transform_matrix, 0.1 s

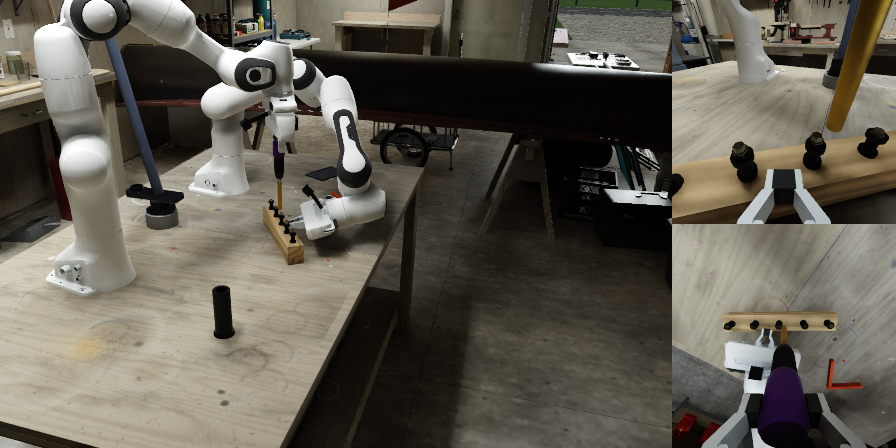R 404 11 1054, 0 -1 -100, -58 82 -1, 34. L 450 -15 829, -89 -42 -19, -43 90 0, 0. Camera 1007 -1458 1511, -26 88 -40, 96 29 2
right matrix: -0.816 -0.578 -0.002 0.404 -0.578 0.816 -0.011 0.011 0.008 -0.008 -1.000 1.054; gripper: 0.034
left matrix: -0.173 -0.428 -0.887 0.450 -0.079 0.904 -0.421 -0.015 0.982 -0.003 -0.190 0.829; gripper: 0.000

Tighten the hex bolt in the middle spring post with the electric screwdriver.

right matrix: -0.817 -0.577 0.000 0.411 -0.577 0.816 -0.014 0.001 0.008 -0.012 -1.000 1.051; gripper: 0.025
left matrix: -0.175 -0.429 -0.886 0.450 -0.081 0.903 -0.421 -0.014 0.981 -0.002 -0.193 0.827
